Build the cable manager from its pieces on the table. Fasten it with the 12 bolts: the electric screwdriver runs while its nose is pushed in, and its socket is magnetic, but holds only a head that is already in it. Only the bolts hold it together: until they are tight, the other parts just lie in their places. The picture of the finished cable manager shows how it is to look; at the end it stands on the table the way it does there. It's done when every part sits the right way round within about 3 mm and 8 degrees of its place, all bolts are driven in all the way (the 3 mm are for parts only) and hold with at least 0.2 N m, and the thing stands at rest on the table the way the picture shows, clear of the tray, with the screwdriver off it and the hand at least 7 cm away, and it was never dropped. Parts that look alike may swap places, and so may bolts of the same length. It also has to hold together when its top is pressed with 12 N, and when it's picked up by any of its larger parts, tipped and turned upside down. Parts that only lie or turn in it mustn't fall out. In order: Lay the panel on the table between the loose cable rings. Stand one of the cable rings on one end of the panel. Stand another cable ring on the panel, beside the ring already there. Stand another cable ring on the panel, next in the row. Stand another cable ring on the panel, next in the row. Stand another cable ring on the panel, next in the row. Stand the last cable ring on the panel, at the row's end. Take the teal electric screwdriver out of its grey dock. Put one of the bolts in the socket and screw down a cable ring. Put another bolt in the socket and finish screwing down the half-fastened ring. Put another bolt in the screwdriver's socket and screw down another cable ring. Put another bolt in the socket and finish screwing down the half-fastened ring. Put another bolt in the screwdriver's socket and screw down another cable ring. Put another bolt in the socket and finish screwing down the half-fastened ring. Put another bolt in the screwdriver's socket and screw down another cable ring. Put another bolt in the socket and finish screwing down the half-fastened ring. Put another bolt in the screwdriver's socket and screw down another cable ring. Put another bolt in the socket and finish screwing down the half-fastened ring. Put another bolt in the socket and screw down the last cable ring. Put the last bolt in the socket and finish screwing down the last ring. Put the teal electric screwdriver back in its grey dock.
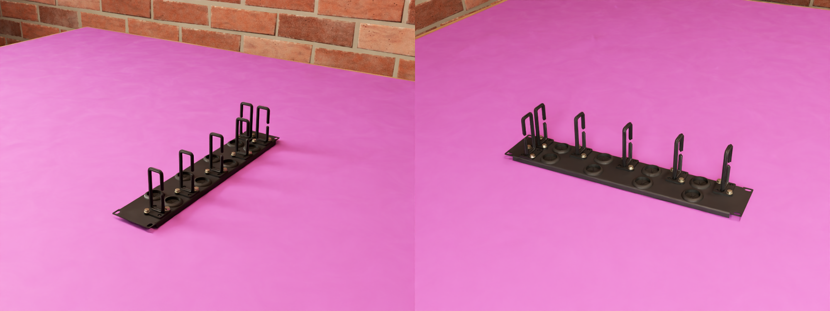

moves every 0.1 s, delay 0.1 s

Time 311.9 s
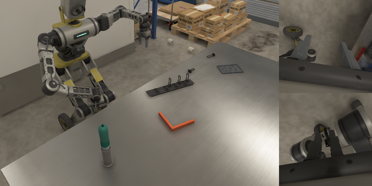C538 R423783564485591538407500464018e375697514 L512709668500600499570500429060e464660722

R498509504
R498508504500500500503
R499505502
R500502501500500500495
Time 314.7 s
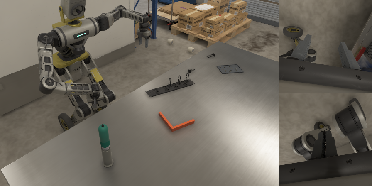C538 R424771561485591538407500464004e374691510 L512709668500600499570500429060e464659722

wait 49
R500499500 L500498500
R500494500e500493500 L500494500e500493500
R500487500e500486500 L500488500e500486500
R500482500e500480500 L500482500e500480500
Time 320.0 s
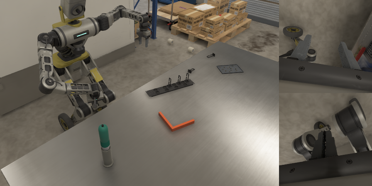C538 R424770561485591538407500464004e374690510 L512707668500600499570500429060e464658722

R500478500e500476500 L500477500e500476500
R500473500e500472500 L500473500e500471500
R500469500e499469501 L500470500e500468500
R500467500e499466502 L500467500e500466500
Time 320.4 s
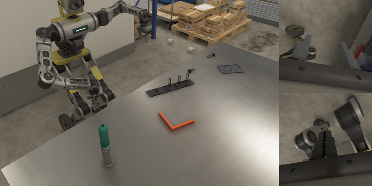C538 R424760561485591538407500464004e374680510 L512697668500600499570500429060e464648723

R500466500e499464504 L500466500e500466500
R500467500e499464505 L500467500e500467500
R500469500e498465507 L500469500e500469500
R500472501e498467509 L500472500e500472500
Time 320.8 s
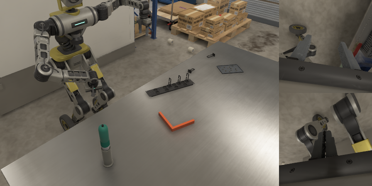C538 R424745561485591538407500464004e374666508 L512683668500600499570500429060e464633723

R500477500e497471510 L500477500e500476500
R500482500e497477511 L500482500e500481500
R500488500e496483511 L500488500
R500495500e497490510 Le500494500
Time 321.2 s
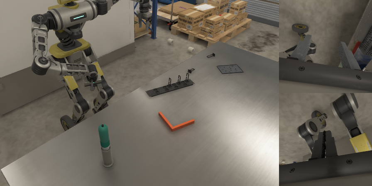C538 R424735561485591538407500464004e374655508 L512672668500600499570500429060e464622722

Re498495508 L500499500
Le500503500
hold
R500499500
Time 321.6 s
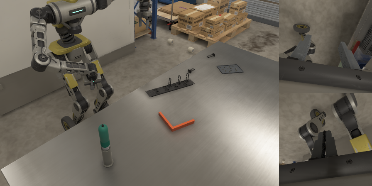C538 R424734561485591538407500464004e374653511 L512671668500600499570500429060e464620723

hold
hold
L500500500
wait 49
R501497498501498497500
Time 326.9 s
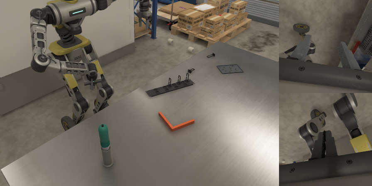C538 R424734561485591538407500464004e374653510 L512671668500600499570500429060e464621722

R502492495503494493500
R502483490506487486500
R502473486508481480500
R503468484509478475500
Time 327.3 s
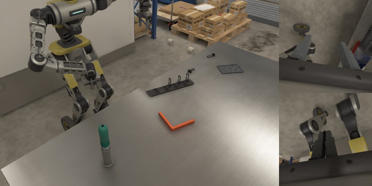C538 R425730559491591541412512455004e369651508 L512671668500600499570500429060e464621722

R504468482508477473500
R504469481507478471500
R504468482505478470500
R503467482502479470500
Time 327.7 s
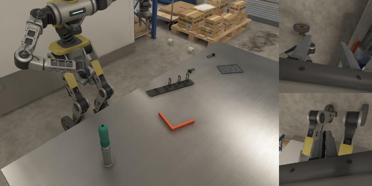C538 R426716551512585552444549433004e354645505 L512671668500600499570500429060e464621722

R504466482501479469500
R504466482499480468500
R504465483498482468500
R504465483496483468500
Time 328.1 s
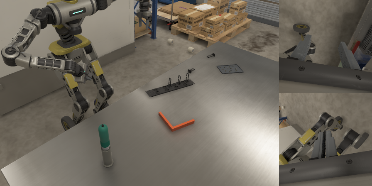C538 R428701543532574560494564424004e341640505 L512671668500600499570500429060e464621722

R504465481494484467500
R504466479493485466500
R505466479492486466500
R504467480490488467500
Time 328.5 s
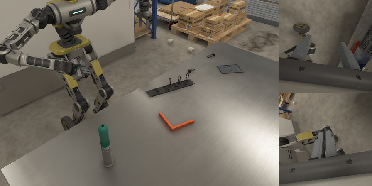C538 R429685535550558564542548423004e332638508 L512671668500600499570500429060e464621722

R501467482489490467500
R500472485490493472500
R500481488492496480500
R501489493496497488500
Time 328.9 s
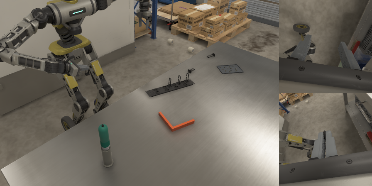C538 R430671527564541565567510427004e326637510 L512671668500600499570500429060e464621722

hold
hold
hold
hold
hold
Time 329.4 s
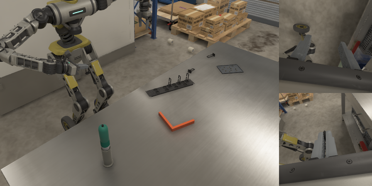C538 R430668525567536565570501428004e326637510 L512671668500600499570500429060e464621722

hold
B501500500
B507500500
B518500499
B529500499
R500501498 L501500498 B539500499
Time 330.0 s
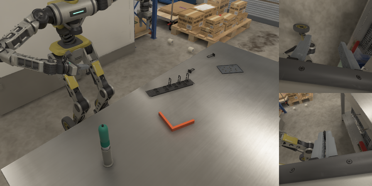C538 R432668523567536565570500428004e328637508 L514671666500600499570499429060e467621720

L501500499 B548500499
B555500498
L501501498 B561500498
B564500498
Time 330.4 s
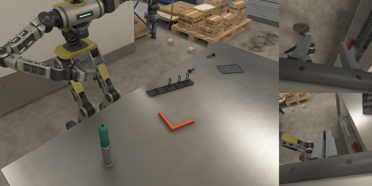C538 R446668508567536565569501428004e342637494 L529671651500600499570500428060e482621705

B565500498
R499500500499501500500 B565500498
R499500500 B563500498
R500500499500500500500 B558499498
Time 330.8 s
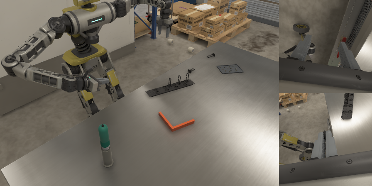C538 R466668487568537564569500427004e361637474 L550671629500600499569500428060e503621684

R500500500 B552499498
B544500498
R500500501 L500500501 B535500499
L500500502 B525500499
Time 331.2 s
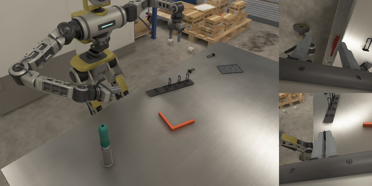C538 R481668470568537564568500427004e376637458 L566671612500600500569500427060e520621667

R500499501 L499499502 B514500499
hold
R500499501
L499500501
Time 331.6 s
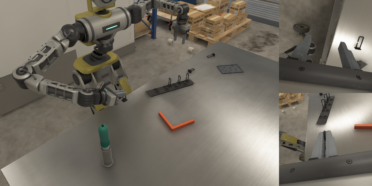C538 R486668465568537563568500427004e381637453 L571671607500600500569500427060e525621662

hold
hold
hold
hold
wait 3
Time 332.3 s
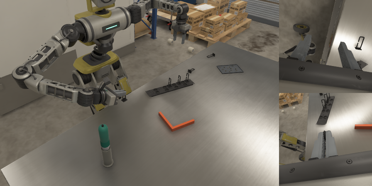C538 R486668465568537563568500427004e381637453 L571671607500600499569500427060e524621662

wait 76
R500502500
R500508500
R500517500
R500527501
R500534501
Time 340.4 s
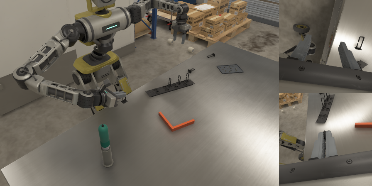C538 R486671465568537563568500427004e382638453 L571671607500600499569500427060e524621662

R500536500
R501532499
R500525499
R499519500
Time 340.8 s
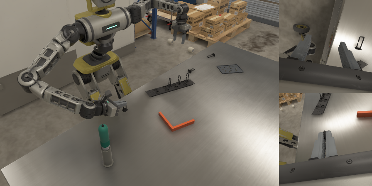C538 R486687465568536564568500427004e384645454 L571671607500600499569500427060e524621662

R499513501
R499508500
R500505499
R500504500
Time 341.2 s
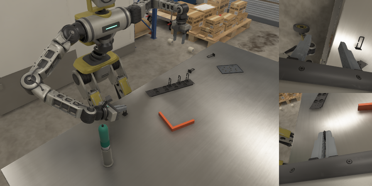C538 R486692465568537563568500427004e385648455 L571671607500600499569500427060e524621662

R500503501
hold
R501501500
hold
hold
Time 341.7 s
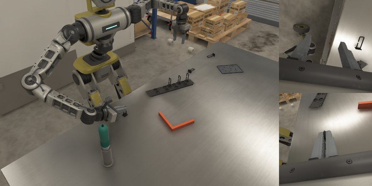C538 R486694465568537563568500427004e386648455 L571671607500600499569500427060e524621662

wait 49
R500501500500500500514
R500501501500500500510
hold
hold
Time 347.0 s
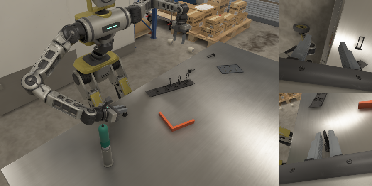C538 R486694465568537563568500427014e386648455 L571671607500600499569500427060e524621662

R501500500500500500508
hold
hold
hold
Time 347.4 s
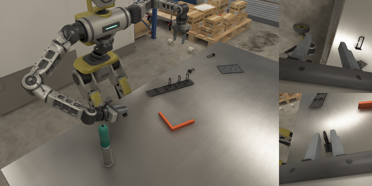C538 R486694465568537563568500427022e386648455 L571671607500600499569500427060e524621662

R499499499
R497498497
R493496493
R488494488
R486492486498500502505
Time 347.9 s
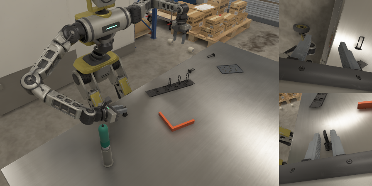C538 R485694464568537563568500427022e385648455 L571671607500600499569500427060e524621662

R489490489495500506500
R494488495491500510500
R498487499487500513500
R500488501485500516503
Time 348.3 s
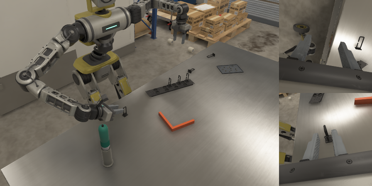C538 R480689460565547560568500427027e382641454 L571671607500600499569500427060e524621662

R501489501485500517500
R502490503485500517503
R504489505485500517500
R506490506485500517503
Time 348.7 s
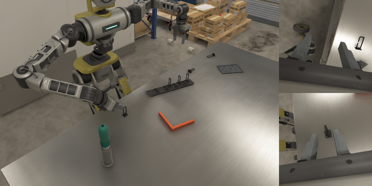C538 R481684460549574546568500427033e384635451 L571671607500600499569500427060e524621662

R507492506484500516500
R507496506484500516503e534496488
R507499506485500517500
R507503505485500517504
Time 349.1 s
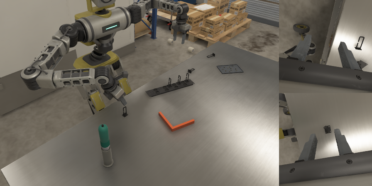C538 R483681463528592526568500427039e396634446 L571671607500600499569500427060e524621662

R505508504485500516500
R503510502487500514500
R502509502490500510500
R501505501494500506500
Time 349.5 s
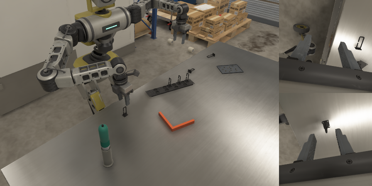C538 R486683465505600505568500427043e413634443 L571671607500600499569500427060e524621662

hold
R500501500
hold
hold
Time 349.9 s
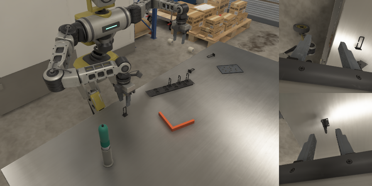C538 R486685465500600500568500427043e417634443 L571671607500600499569500427060e524621662

hold
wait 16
R500502500500500500488
R500507500500499500500
R499512500500499500487
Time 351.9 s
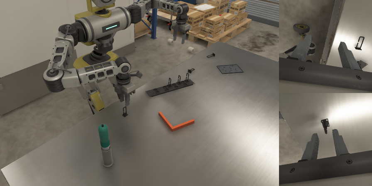C538 R486686465500600500568500427031e417634443 L571671607500600499569500427060e524621662

R499516500500499500500
R499516500500499500500
R499515500
R500511500
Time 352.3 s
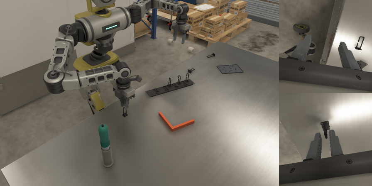C538 R486692465500600500569500428018e417637444 L571671607500600499569500427060e524621662

R501508500
R501505500
hold
hold
